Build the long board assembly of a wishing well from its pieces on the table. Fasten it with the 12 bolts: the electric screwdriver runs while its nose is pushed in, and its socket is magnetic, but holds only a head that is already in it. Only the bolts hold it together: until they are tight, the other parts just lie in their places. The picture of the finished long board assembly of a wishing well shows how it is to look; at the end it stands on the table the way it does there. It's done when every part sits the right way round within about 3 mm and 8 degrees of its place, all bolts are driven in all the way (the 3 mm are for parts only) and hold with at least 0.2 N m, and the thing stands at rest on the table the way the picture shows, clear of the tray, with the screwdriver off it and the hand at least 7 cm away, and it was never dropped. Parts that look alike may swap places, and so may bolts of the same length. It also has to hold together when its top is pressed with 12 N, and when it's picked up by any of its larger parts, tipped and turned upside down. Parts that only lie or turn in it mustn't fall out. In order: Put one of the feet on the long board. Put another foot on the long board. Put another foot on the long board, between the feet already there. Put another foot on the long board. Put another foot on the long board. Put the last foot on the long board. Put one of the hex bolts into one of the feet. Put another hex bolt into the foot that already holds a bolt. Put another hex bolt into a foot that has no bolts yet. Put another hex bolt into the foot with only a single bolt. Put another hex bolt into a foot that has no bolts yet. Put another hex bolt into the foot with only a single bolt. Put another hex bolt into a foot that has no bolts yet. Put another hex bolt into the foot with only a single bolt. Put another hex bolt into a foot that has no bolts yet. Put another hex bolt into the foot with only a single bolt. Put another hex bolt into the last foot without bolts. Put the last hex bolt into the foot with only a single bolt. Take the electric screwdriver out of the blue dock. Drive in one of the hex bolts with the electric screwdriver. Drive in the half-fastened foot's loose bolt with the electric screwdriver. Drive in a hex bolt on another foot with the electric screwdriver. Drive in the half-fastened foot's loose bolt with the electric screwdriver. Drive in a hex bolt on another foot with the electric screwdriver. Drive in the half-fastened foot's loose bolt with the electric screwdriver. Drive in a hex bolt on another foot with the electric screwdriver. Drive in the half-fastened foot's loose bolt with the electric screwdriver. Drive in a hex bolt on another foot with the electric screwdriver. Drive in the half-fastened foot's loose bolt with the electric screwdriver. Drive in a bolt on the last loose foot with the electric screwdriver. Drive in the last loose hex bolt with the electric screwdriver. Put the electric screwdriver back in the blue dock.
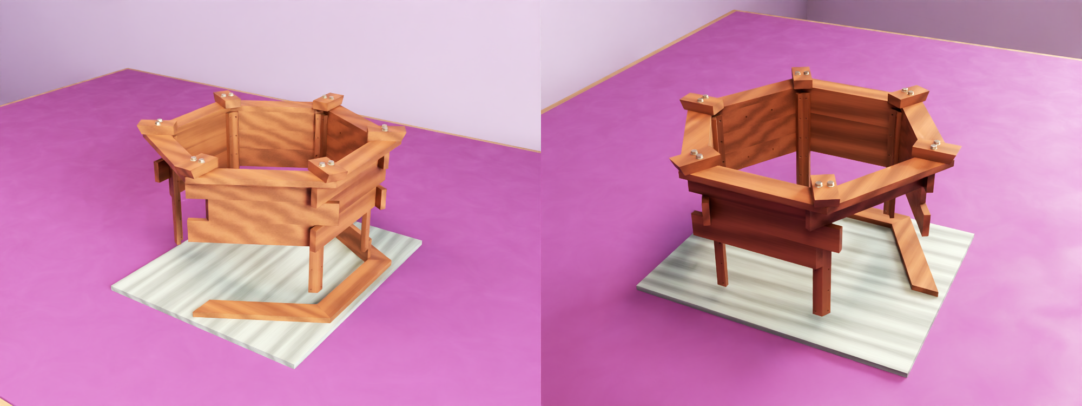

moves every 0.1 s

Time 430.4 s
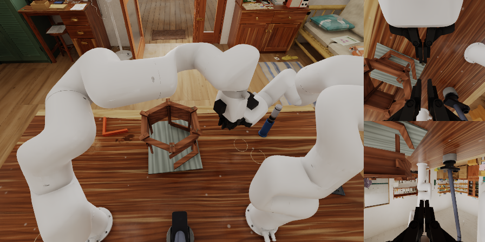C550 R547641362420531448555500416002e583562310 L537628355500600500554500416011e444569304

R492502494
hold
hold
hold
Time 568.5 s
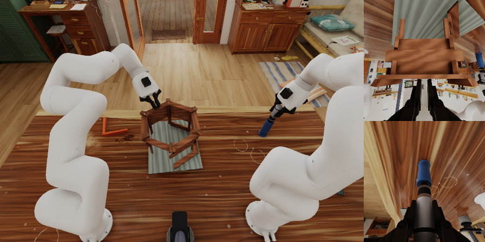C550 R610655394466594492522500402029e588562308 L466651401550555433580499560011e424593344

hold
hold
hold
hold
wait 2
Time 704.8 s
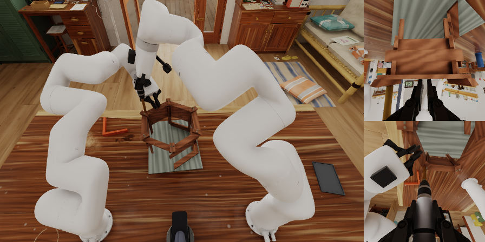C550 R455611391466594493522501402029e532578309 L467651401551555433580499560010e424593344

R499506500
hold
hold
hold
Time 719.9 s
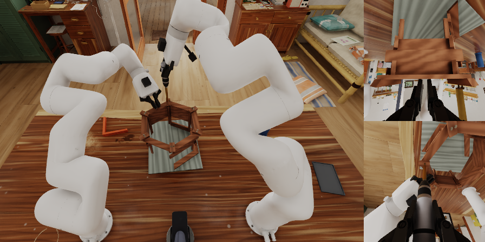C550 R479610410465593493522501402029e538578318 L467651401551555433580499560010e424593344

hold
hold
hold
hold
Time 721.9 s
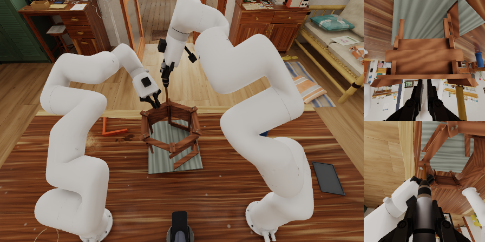C550 R480611410465593493522501402029e538578317 L467651401551555433580499560010e424593344

R499507501
hold
R500507501
R500507501
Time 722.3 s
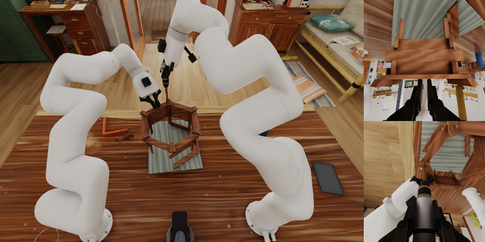C550 R479611410465593493522501402029e538578317 L467651401551555433580499560010e424593344

hold
hold
hold
hold
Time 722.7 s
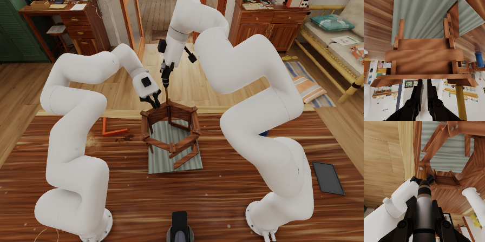C550 R479611410465593493522501402029e538578317 L467651401551555433580499560010e424593344

hold
R500507501
hold
R500507501
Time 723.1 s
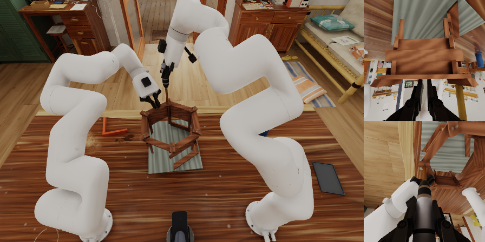C550 R479611410465593493522501402029e538578317 L467651401551555433580499560010e424593344

hold
R500507501
hold
R500507501
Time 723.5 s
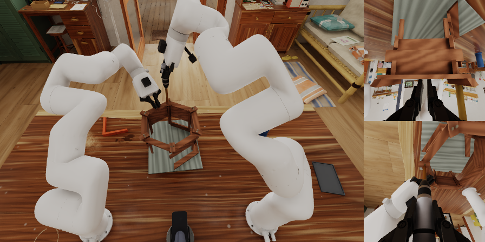C550 R479612410465593493522501402029e538578317 L467651401551555433580499560010e424593344

hold
hold
hold
R500507500
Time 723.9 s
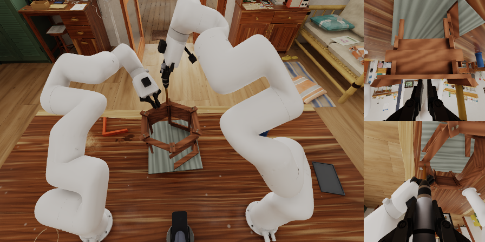C550 R479612410465593493522501402029e538578317 L467651401551555433580499560010e424593344

hold
hold
hold
hold
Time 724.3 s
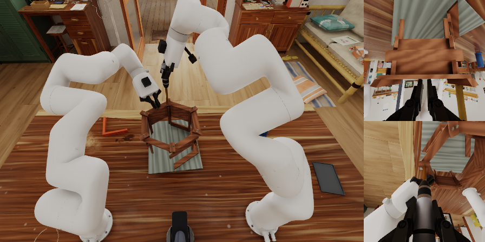C550 R480612410465593493522501402029e538577317 L467651401551555433580499560010e424593344

hold
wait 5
R500506501500499499500
R500504501500497499500
R500501500500495499500
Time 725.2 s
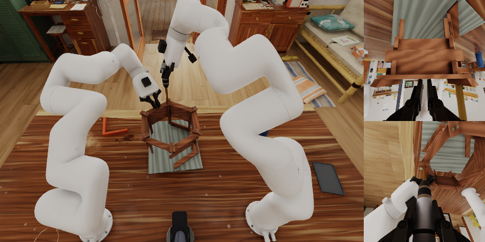C550 R480611410465593493524501403029e538578318 L467651401551555433580499560010e424593344

R500499500500495499500
R500496500500496499500
R501493500
R501487500500499500500
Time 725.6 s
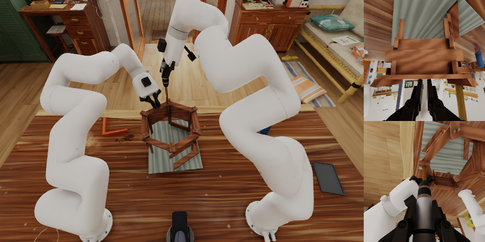C550 R479610410466593491529501404029e538579320 L467651401551554433580499560010e424593344

R501482500
R500485500
R499490499
R501491500500501500500
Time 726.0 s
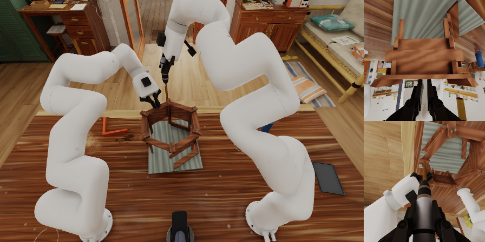C550 R479605410466594490529501404029e539580323 L467651401551554433580499560010e424593344

R505491502500504500500
R505492501500505500500
R505493501500505500500
R504497500500504500500
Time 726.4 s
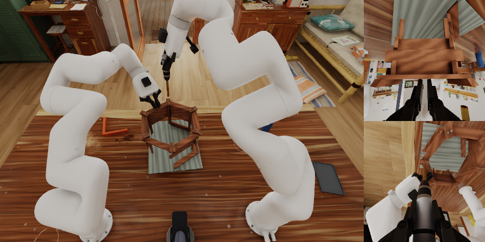C550 R481601410465594493523501403029e540579323 L467651401551555433580499560010e424593344

hold
R501499500
hold
hold
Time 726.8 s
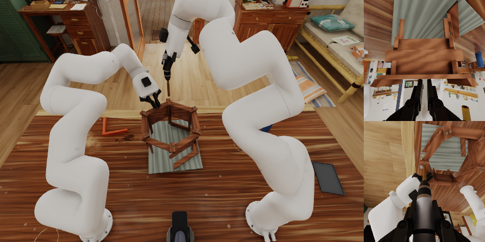C550 R482601410465594493522501402029e540578322 L467651401551554433580499560010e424593344

hold
hold
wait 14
R500500500
R500502500
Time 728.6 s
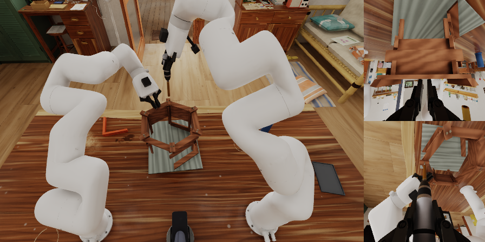C550 R482602410465594493522501402029e540579322 L467651401551554433580499560010e424593344

R500505500
R501509500
R501513500
R500513500
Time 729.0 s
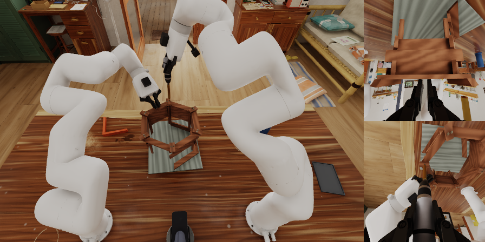C550 R482606410465594493522501402029e539578320 L467651401551554433580499560010e424593344

R499510500
R500506501
R501505501
hold
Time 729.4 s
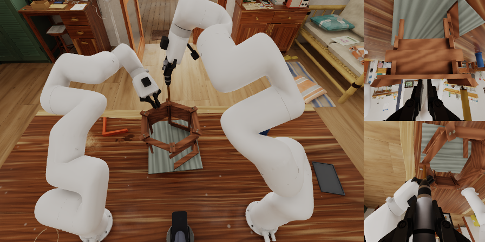C550 R482608410465594493522501402029e539578318 L467651401551555433580499560010e424593344

R500502499
hold
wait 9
R500503500
R500505500
